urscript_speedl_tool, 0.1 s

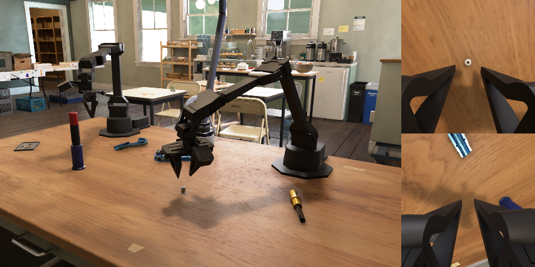R -443 283 1323, 0 100 0, 43 0 -90, 19. L -47 382 936, -12 97 23, 89 0 46, 39. Camera 450, 0 26 96, 100 0 0

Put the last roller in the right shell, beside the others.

speedl(in_tool([0.000, 0.000, 0.000, 0.00, 0.00, 0.00]), a=5) # right
rq_move(184) # right
speedl(in_tool([-0.003, -0.003, 0.053, 0.02, 0.00, -0.03]), a=5) # left
rq_move(137) # left
